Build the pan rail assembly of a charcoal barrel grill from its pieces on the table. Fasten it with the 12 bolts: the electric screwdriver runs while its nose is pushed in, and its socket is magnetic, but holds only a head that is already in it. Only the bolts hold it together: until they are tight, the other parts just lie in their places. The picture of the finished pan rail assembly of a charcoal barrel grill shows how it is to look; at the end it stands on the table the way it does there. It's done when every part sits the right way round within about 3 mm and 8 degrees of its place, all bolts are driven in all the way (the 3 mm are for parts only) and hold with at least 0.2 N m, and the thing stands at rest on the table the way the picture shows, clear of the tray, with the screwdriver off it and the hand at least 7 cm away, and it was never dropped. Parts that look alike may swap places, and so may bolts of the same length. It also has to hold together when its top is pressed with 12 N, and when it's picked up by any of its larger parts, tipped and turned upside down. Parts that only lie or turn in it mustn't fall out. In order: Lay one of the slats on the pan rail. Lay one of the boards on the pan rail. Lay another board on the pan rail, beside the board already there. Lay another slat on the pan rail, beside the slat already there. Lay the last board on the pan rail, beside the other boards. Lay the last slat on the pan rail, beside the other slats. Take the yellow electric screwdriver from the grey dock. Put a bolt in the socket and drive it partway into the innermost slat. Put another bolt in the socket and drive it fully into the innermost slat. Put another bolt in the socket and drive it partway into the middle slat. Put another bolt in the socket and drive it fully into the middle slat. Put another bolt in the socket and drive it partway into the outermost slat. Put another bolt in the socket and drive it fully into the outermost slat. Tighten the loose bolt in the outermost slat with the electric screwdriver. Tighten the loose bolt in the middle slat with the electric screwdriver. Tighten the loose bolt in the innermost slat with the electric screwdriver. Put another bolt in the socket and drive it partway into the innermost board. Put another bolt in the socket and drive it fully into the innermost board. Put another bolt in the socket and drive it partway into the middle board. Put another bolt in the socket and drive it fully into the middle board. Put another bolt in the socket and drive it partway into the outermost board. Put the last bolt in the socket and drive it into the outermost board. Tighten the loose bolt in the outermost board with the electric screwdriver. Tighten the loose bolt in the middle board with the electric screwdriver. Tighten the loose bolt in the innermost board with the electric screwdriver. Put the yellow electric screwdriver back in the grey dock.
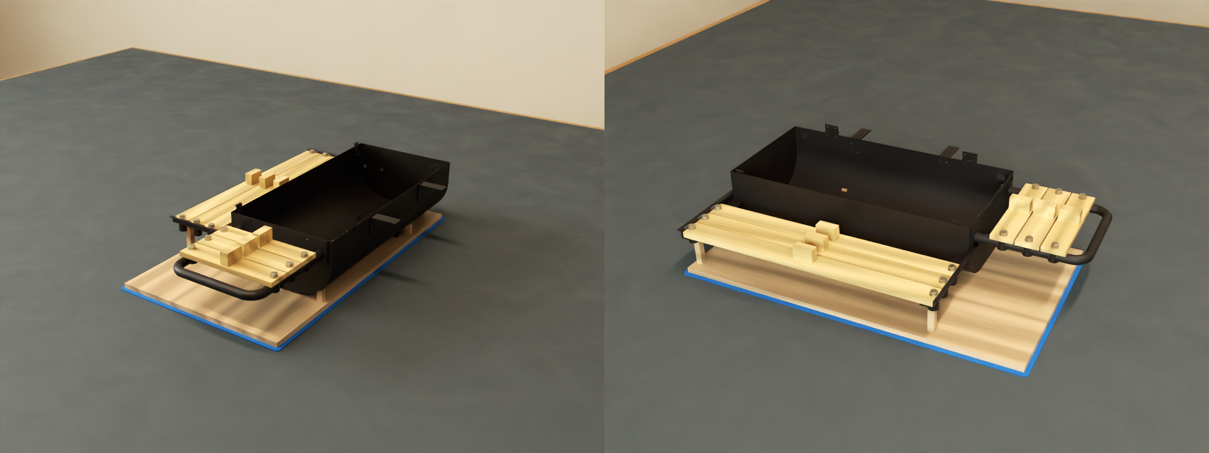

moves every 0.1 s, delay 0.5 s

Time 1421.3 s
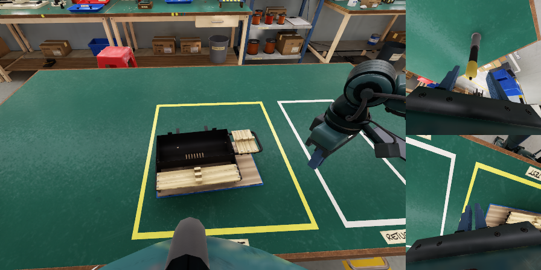C545 R570598322498600500416498445009e629541277 L341572310469589534425499434062e371525221

hold
hold
hold
hold
hold
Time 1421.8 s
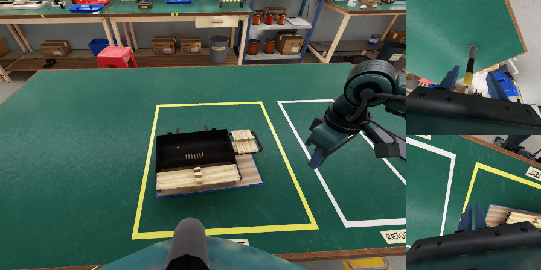C545 R570598322498600500416498445009e629541277 L351571298469589534425500433062e379512207

hold
hold
hold
hold
hold
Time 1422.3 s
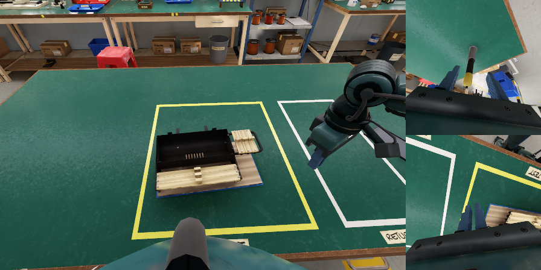C545 R570598322498600500416498445009e629541277 L350571298470589534425500434062e379512206

hold
hold
hold
hold
hold
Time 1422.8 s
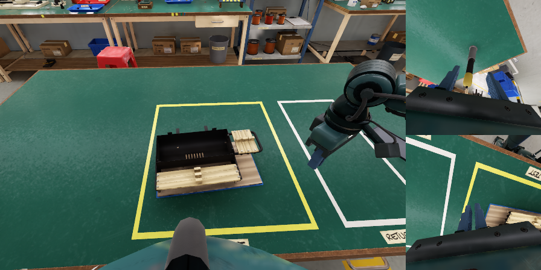C545 R570598322498600500416498445009e629541277 L350571298470589534425500434062e379512206

done
